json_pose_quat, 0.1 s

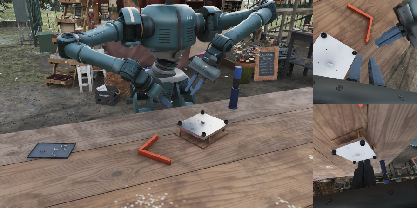R 430 -168 152, -7 69 -72, -98 -16 -6, 2. L 439 -77 199, 0 -58 -82, -71 -58 41, 16. Base. Camera 1269 -522 557, -86 31 -41, 34 94 0
{"right": {"position": [0.430, -0.168, 0.152], "rotation": [0.262, -0.715, 0.591, 0.267], "gripper": 0.002}, "left": {"position": [0.439, -0.077, 0.199], "rotation": [0.279, 0.881, -0.364, 0.115], "gripper": 0.016}, "base": [0.000, 0.000, 0.000]}

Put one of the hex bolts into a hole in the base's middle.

{"right": {"position": [0.436, -0.134, 0.158], "rotation": [0.280, -0.670, 0.626, 0.282], "gripper": 0.000}}
